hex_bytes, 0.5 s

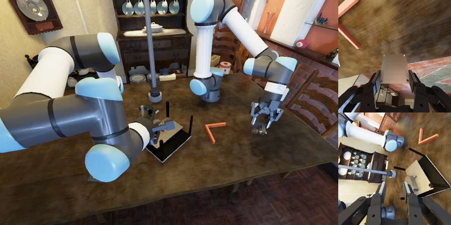R -49 378 401, 26 41 88, 24 85 -47, 38. L 441 516 523, -20 91 -37, 96 11 -25, 57. Camera 1446, 0 66 76, 100 0 0

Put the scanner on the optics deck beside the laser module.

96C8248F37C08093A68F076E2C46DA5944EA9AE717
